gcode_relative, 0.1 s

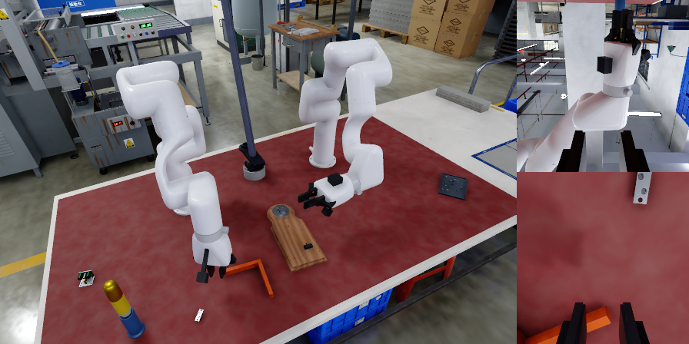R 486 -330 97, 3 -2 -100, -55 -83 0, 24. L 440 6 191, 1 -100 -1, 100 1 -2, 25. Camera 1057 -404 858, -74 30 -60, 41 91 -6

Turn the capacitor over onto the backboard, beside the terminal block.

T1 G91 G1 X11.0 Y-16.9 Z-0.5 A0.4 B0.6 C-1.5 S24.5
